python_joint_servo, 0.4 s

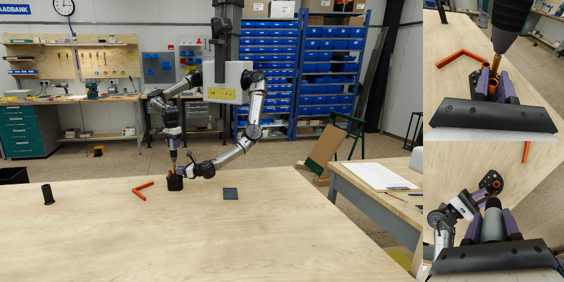R joints 72 13 -84 74 74 -88 -114, 579 -22 254, -2 0 -100, -10 -100 0, 37. L joints 38 15 -58 51 -43 50 -109, 573 7 112, 15 -97 -18, -99 -16 0, 20. Torso joints 464. Base. Camera 1534 801 689, -81 -49 -32, -52 86 -1
right.servo_j([1.261, 0.229, -1.464, 1.291, 1.289, -1.531, -1.995])
right.gripper.move(0.037)
left.servo_j([0.662, 0.260, -1.006, 0.883, -0.753, 0.871, -1.901])
left.gripper.move(0.020)
torso.move(0.464)
base.move(0.000, 0.000, 0.000)

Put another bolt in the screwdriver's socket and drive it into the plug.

right.servo_j([1.247, 0.235, -1.473, 1.299, 1.269, -1.508, -1.987])
right.gripper.move(0.000)
left.servo_j([0.662, 0.262, -1.007, 0.887, -0.753, 0.870, -1.899])
left.gripper.move(0.000)
torso.move(0.463)
